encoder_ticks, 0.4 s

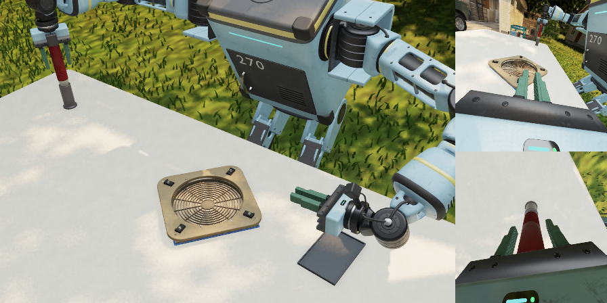R joints 127 96 -91 90 89 -97 -67, 364 -649 168, -1 -1 -100, -87 49 1, 58. L joints 117 72 -121 90 5 72 -123, 450 302 136, 0 -100 -9, -100 0 0, 13. Torso joints 372. Base. Camera 1144 629 837, -64 -48 -61, -59 81 -2
3499,3140,1008,3071,3058,944,1290,58,3381,2868,674,3070,2105,2870,646,13,372,0,0,2048

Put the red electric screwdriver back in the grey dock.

3490,3140,1002,3071,3058,956,1291,62,3369,2860,672,3061,2110,2872,636,13,378,0,0,2048
